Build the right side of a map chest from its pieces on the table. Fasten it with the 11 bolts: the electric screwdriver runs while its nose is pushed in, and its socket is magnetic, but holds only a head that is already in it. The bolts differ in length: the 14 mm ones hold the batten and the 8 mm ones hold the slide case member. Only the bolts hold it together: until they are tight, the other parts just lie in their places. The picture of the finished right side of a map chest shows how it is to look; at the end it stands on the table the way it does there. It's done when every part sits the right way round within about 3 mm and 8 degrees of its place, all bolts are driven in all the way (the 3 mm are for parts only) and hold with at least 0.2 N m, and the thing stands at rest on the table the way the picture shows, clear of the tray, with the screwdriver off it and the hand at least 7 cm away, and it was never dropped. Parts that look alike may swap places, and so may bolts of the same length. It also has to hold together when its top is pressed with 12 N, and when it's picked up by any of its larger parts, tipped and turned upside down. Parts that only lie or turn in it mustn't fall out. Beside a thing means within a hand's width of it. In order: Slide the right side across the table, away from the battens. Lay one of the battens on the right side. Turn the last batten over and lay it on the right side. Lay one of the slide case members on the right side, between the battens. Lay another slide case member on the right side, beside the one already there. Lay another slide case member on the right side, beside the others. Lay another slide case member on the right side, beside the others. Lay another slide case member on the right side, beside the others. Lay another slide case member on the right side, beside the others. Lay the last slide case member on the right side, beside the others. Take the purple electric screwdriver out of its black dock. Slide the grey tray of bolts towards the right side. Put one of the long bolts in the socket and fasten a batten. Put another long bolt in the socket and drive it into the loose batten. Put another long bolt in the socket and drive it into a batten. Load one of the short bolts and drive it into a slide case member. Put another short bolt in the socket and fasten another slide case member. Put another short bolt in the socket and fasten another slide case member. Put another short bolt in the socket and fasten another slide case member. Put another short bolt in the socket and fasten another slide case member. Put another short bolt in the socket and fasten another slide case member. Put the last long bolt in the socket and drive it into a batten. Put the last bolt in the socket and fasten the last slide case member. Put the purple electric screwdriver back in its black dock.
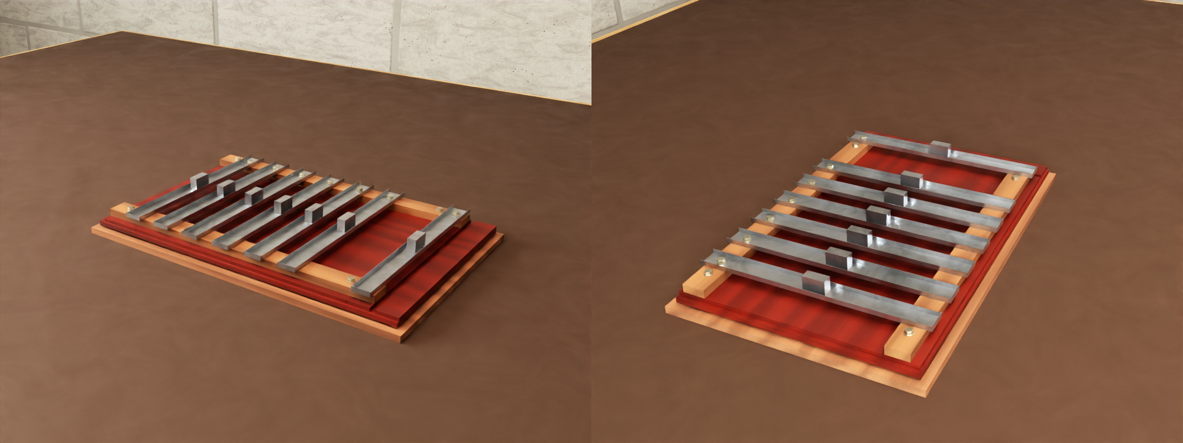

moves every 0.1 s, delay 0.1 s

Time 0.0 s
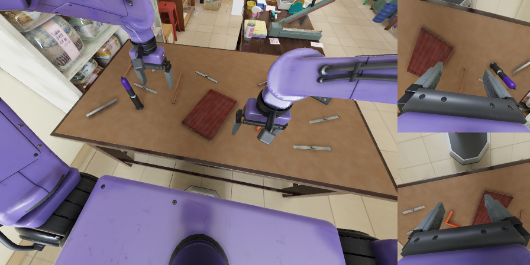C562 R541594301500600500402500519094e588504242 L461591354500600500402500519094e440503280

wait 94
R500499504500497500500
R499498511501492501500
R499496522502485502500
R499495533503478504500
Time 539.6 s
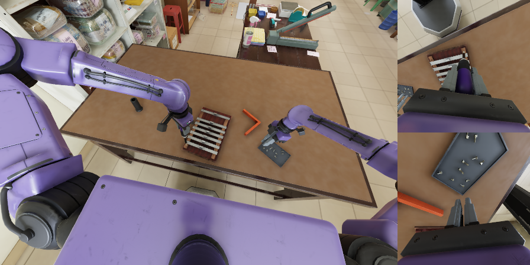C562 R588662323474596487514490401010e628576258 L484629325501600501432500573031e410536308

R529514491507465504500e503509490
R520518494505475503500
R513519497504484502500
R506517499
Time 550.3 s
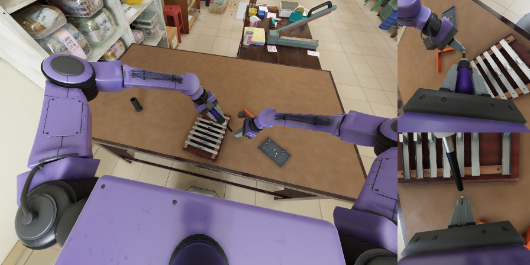C562 R552668339460591510524500597002e612564281 L525635346561578486424553463031e422558321

R491490503
R492490503
R493491503
R495493501
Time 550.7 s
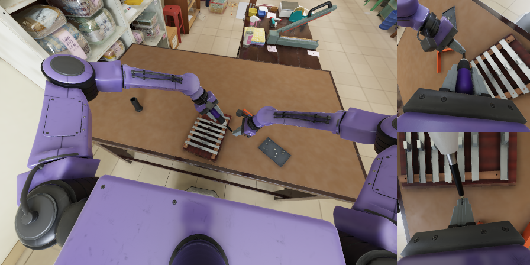C562 R550665340460591510524500597002e610562282 L525635346561578486424553463031e422558321

R497495501
R499497501
hold
R499499501
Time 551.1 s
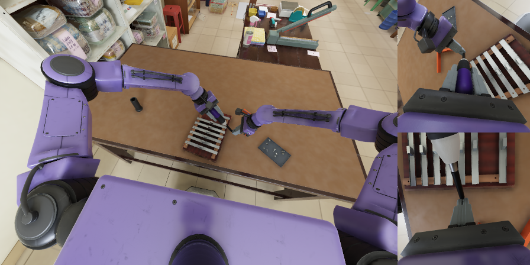C562 R549664340461591509524500597002e610561282 L525635346561578486424553463031e422558321

R498500500
R497500499
R498499498
R499498497
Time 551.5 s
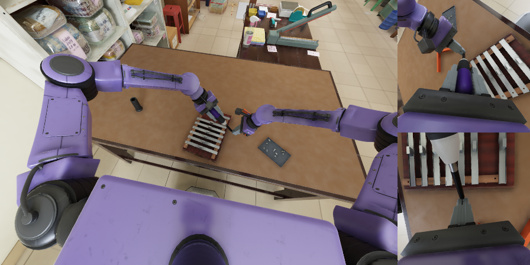C562 R549664340461591509524500597002e609561282 L525635347561578486424553463031e422558321

R500497498
R501497499 L501500500500499499500
R502497501
R501497503
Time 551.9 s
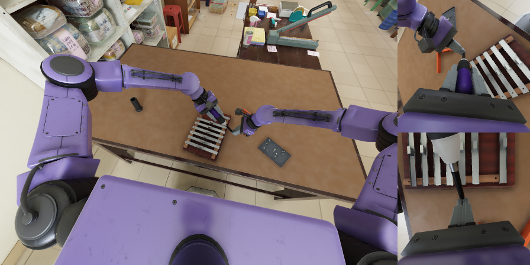C562 R549664340461591510524500597002e610560282 L525634346561578485424553463031e422558321

R500498504
R498499503
R497500502
R497501500
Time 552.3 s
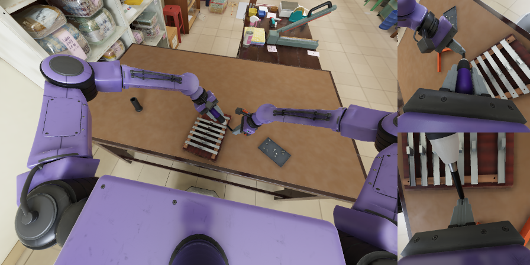C562 R549663340461591509524501597002e609561282 L525634347562577487425554462031e421558321

R497501498
R498499496
R499498495
R500497498
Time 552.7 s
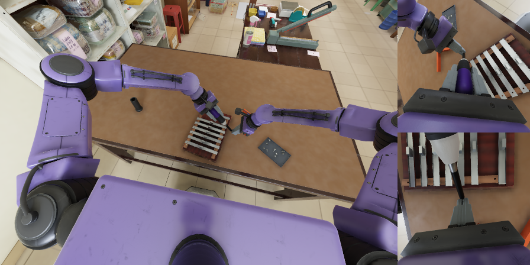C562 R549664340461591510524500597002e609561282 L525635347561578486424553463031e422557321

L501500499503503498500
R498498501 L501500500510511497500
R497498500 L501500499519522495500
L501500499527534493500
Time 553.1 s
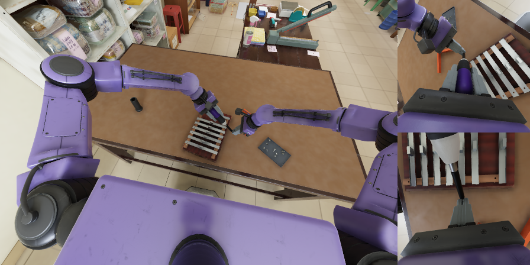C562 R549664340461592510524500597002e609560282 L525634346561578486423555467031e421558321

L502500499533541491500
L502501499537546490500e491525500
L502501499537546490500
L502501499534542491500
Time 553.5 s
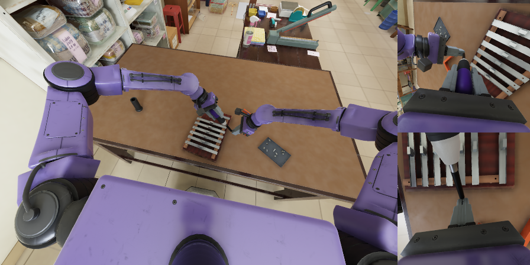C562 R549663340461592509524500597002e609560282 L525634346562578486425563518031e419563321

L501500499527534492500
L501500498517522495500
hold
hold
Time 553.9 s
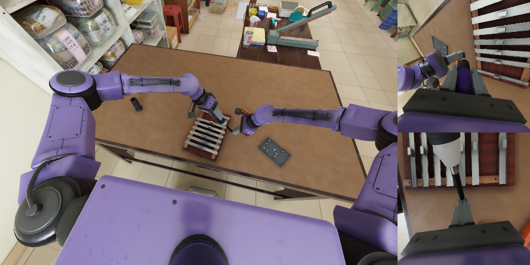C562 R548663340461591509524500597001e609560282 L525634346562577486447554565031e417568320

L501500498501502499500
hold
hold
hold
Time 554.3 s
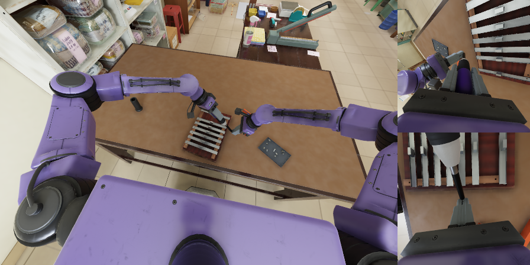C562 R548663340461591509524500597002e609560282 L525634346562577487450553569031e417568320

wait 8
R499499500500500500514
R499499500500500500509
R499500500
hold
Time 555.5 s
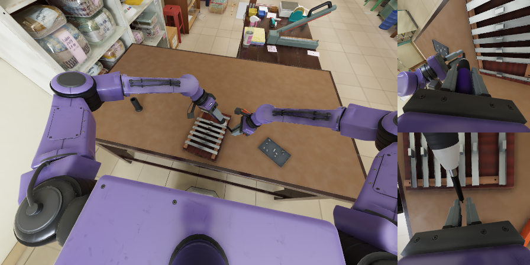C562 R548663340461591509524500597011e609560282 L525635346563577487450553569031e417569320

hold
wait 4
R502501499 L498497499
R503503499 L496494499
R505505498 L492490496500500502500
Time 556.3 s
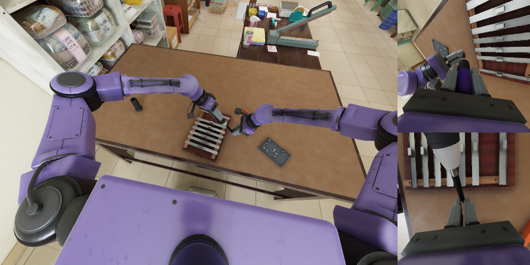C562 R548663340461591509524500597011e609560282 L525635346563577487450553569031e417569320

R505506498500500500495 L490486493501500505500e493488497
R501504500e502506499 L489483482502500511500
R494501503 L491480470504500517500
R483496509500500499500 L494481456506500524500
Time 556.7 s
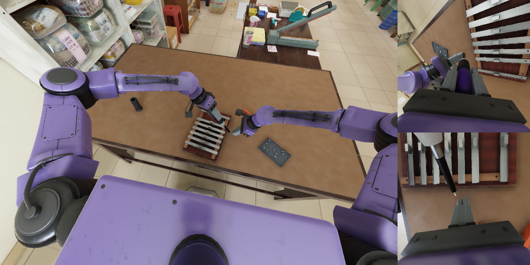C562 R549665340461591509524500597001e610561282 L522630343557581487447549569031e415565319

R474492514500499499500 L497483445507500530500
R462487521500498498500 L500488439508500533500e554434493
R454485527500498497500 L501494438508500533500
R448485530500498497500e456500527 L501500446508500529500
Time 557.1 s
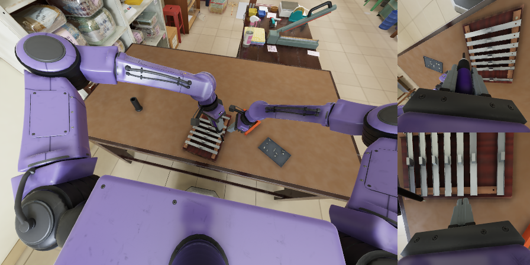C562 R541662345462592509523500597001e604561286 L522625326529596494435524572031e425546318

R447487532500498497500 L501505456507500523500
R451491530500498497500 L500507471505500516500
R456494527500498497500 L500506483e525493495
R465499521 L499504492501499504500
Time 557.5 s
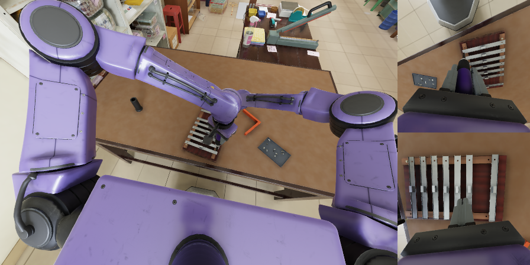C562 R524659355465593507520500598001e589562295 L522627312504600502432501573031e444533314

R473502516
R483505510
R491505506
hold
